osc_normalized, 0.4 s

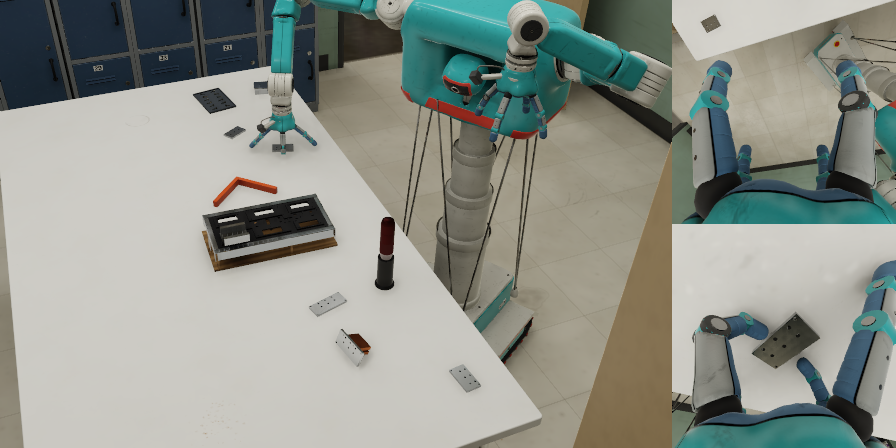R 277 -506 3, 0 0 -100, -75 -66 0, 46, tips 0 -30 111, 96 0 109, 0 30 111, -96 0 108. L 453 285 454, 0 -1 -100, 1 -100 1, 126, tips 0 73 123, 73 0 123, 0 -73 123, -73 0 123. Base. Camera 1748 827 1233, -63 -48 -61, -61 79 1

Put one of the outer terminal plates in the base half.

[0.003, -0.002, -0.027, 0.000, 0.000, 0.000, 0.26, 0.000, 0.000, 0.000, 0.000, 0.000, 0.000, 0.000, 0.000, 0.000, 0.000, 0.000, 0.000, -0.002, 0.000, 0.001, 0.000, 0.000, 0.000, -1.00, 0.000, 0.000, 0.000, 0.000, 0.000, 0.000, 0.000, 0.000, 0.000, 0.000, 0.000, 0.000, 0.000, 0.000, 0.000]
